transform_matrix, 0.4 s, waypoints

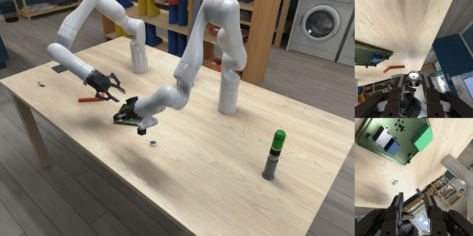R 487 7 166, -40 71 -58, -82 1 57, 39. L 576 134 155, 14 -81 -58, 97 -2 26, 31. Camera 1103 898 831, -60 -52 -61, -66 75 0
right matrix: -0.410 -0.820 -0.399 0.487 -0.703 0.006 0.711 0.007 -0.581 0.572 -0.579 0.166; gripper: 0.039
left matrix: 0.217 0.967 0.136 0.576 0.592 -0.020 -0.805 0.134 -0.776 0.255 -0.577 0.155; gripper: 0.031

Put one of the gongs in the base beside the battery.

right matrix: -0.763 -0.585 -0.277 0.524 -0.375 0.051 0.926 -0.021 -0.527 0.810 -0.258 0.193; gripper: 0.047
left matrix: 0.329 0.936 0.127 0.553 0.238 0.048 -0.970 0.090 -0.914 0.349 -0.206 0.188; gripper: 0.000
